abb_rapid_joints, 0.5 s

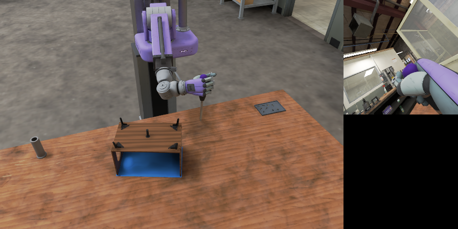R joints 12 75 43 109 -80 -39, 614 103 356, -13 99 1, 90 11 42, 0, tips 36 66 101, 19 31 74, 5 29 74, -8 26 70, -20 27 70. Torso joints 695. Base. Camera 1567 -364 1031, -74 20 -64, 29 96 -3
MoveAbsJ [12.3,74.6,42.9,108.5,-79.6,-38.9], vmax, fine, tool0;
g_MoveTo 0.0;
Set_thumb [35.7,65.6,101.4];
Set_index [19.0,31.5,73.5];
Set_middle [5.5,29.2,73.9];
Set_ring [-8.4,25.6,69.5];
Set_little [-20.4,27.1,69.6];
Set_torso [695.0];
Set_base [0.0,0.0,0.0];

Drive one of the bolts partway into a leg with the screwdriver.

MoveAbsJ [19.8,78.4,68.4,107.9,-77.3,-26.8], vmax, fine, tool0;
Set_thumb [34.7,71.6,98.4];
Set_index [19.2,30.6,55.6];
Set_middle [5.0,29.2,72.9];
Set_ring [-8.6,28.6,52.6];
Set_little [-17.4,27.1,52.6];
